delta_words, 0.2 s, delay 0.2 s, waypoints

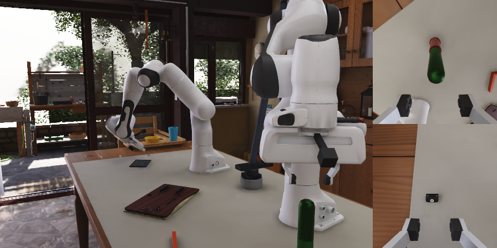R -290 434 2010, 67 68 31, 42 0 -91, 37. L 250 202 632, -1 100 0, -100 -1 8, 58. Camera 487, 0 14 99, 100 1 0

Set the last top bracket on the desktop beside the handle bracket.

R right 7 down 8 away 5 tipaway 0 L right 0
